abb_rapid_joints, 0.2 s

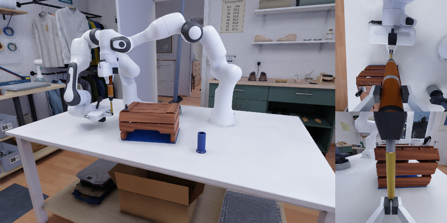R joints -33 35 15 136 59 85 13, 419 -269 93, -17 98 -4, 98 17 0, 2. L joints 53 30 9 81 -5 67 -14, 416 -258 300, 2 -4 -100, -97 -23 -1, 31. Camera 1372 523 468, -88 -38 -29, -39 92 -1
T_ROB_R: MoveAbsJ [-32.6,35.0,15.3,136.2,58.5,85.2,12.8], vmax, fine, tool0;
T_ROB_R: g_MoveTo 2.0;
T_ROB_L: MoveAbsJ [52.7,30.4,9.5,81.3,-4.9,66.5,-14.1], vmax, fine, tool0;
T_ROB_L: g_MoveTo 30.8;

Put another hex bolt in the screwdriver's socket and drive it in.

T_ROB_R: MoveAbsJ [-32.7,34.8,15.3,136.2,58.5,85.5,12.9], vmax, fine, tool0;
T_ROB_R: g_MoveTo 3.4;
T_ROB_L: MoveAbsJ [52.8,30.7,9.5,80.9,-5.0,67.1,-14.0], vmax, fine, tool0;
T_ROB_L: g_MoveTo 0.0;
